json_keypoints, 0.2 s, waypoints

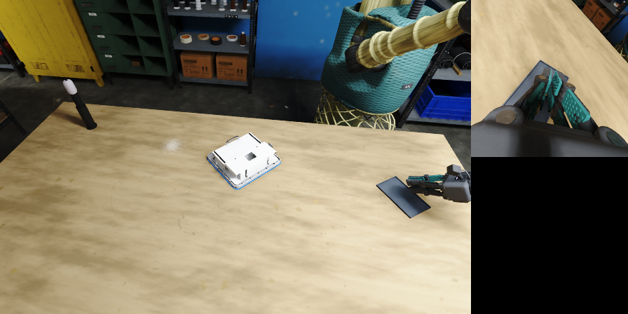R 705 -412 67, -67 -33 -67, -44 90 0, 6. Base. Camera 1023 -1124 750, -65 19 -73, 29 96 -1
{"arm": {"points": [784.7, -372.8, 147.7, 710.6, -423.6, 67.1, 699.0, -400.1, 67.2]}, "base": [0.0, 0.0, 0.000]}

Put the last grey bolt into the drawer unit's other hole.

{"arm": {"points": [762.1, -386.0, 190.2, 711.2, -421.6, 87.1, 702.2, -403.2, 87.1]}, "base": [0.1, 0.0, 0.000]}
